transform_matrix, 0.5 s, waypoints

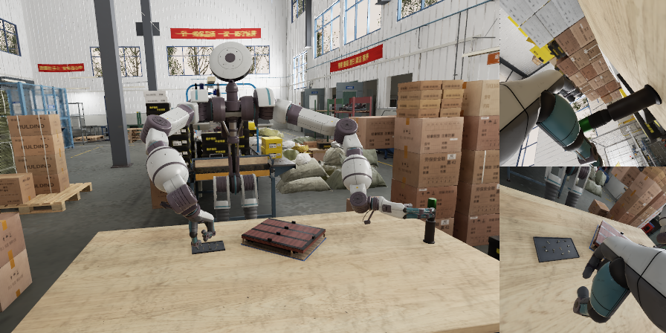R 705 -198 98, -1 0 -100, -76 65 1, 9, tips 24 37 134, 26 79 136, 9 54 92. L 673 759 154, 1 100 0, -100 1 -8, 119, tips 22 14 152, 30 -129 153, 6 -130 155. Base. Camera 1887 -155 630, -97 13 -19, 14 99 -3
right matrix: -0.645 -0.764 -0.007 0.705 -0.764 0.645 0.004 -0.198 0.001 0.008 -1.000 0.098; gripper: 0.009; thumb: 0.024 0.037 0.134; index: 0.026 0.079 0.136; middle: 0.009 0.054 0.092
left matrix: 0.081 -0.997 0.011 0.673 0.000 0.011 1.000 0.759 -0.997 -0.081 0.000 0.154; gripper: 0.119; thumb: 0.022 0.014 0.152; index: 0.030 -0.129 0.153; middle: 0.006 -0.130 0.155
base: 0.000 0.000 0.000

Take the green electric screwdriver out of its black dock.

right index: 0.026 0.079 0.135
left matrix: 0.073 -0.997 0.011 0.675 0.003 0.011 1.000 0.885 -0.997 -0.073 0.004 0.153; thumb: 0.022 0.013 0.152; index: 0.030 -0.130 0.153
